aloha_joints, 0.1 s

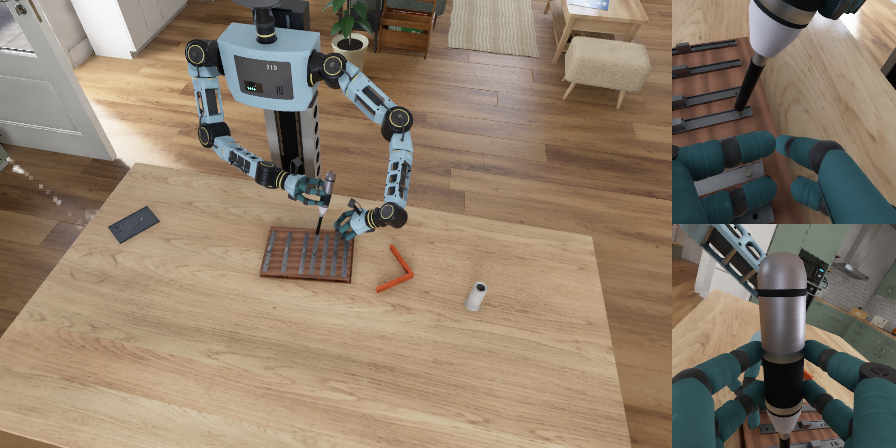R joints 28 -5 -59 79 85 -19 2, 425 286 164, 23 97 -2, 88 -20 43, 25, tips 18 -21 131, 19 21 130, -19 21 130, -19 -21 130. L joints 50 63 -70 61 136 -86 -25, 444 334 54, -12 -81 -57, -99 15 0, 0, tips 1 0 132, 19 -13 105, -19 -13 106, -19 13 106. Torso joints 661. Base. Camera 1331 548 1166, -62 -15 -77, -23 97 -1
[0.878, 1.099, -1.227, 1.073, 2.372, -1.498, -0.434, 0.00, 0.001, 0.000, 0.132, 0.019, -0.013, 0.105, -0.019, -0.013, 0.106, -0.019, 0.013, 0.106, 0.487, -0.084, -1.036, 1.380, 1.490, -0.324, 0.032, 0.23, 0.018, -0.021, 0.131, 0.019, 0.021, 0.130, -0.019, 0.021, 0.130, -0.019, -0.021, 0.130, 0.661, 0.000, 0.000, 0.000]

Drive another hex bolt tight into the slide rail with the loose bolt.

[0.878, 1.100, -1.227, 1.075, 2.372, -1.497, -0.434, 0.00, 0.001, 0.000, 0.132, 0.019, -0.013, 0.105, -0.019, -0.013, 0.106, -0.019, 0.013, 0.106, 0.507, -0.073, -1.055, 1.432, 1.364, -0.315, 0.193, 0.09, 0.018, 0.000, 0.122, 0.020, -0.010, 0.114, -0.018, -0.010, 0.115, -0.018, 0.010, 0.115, 0.661, 0.000, 0.000, 0.000]
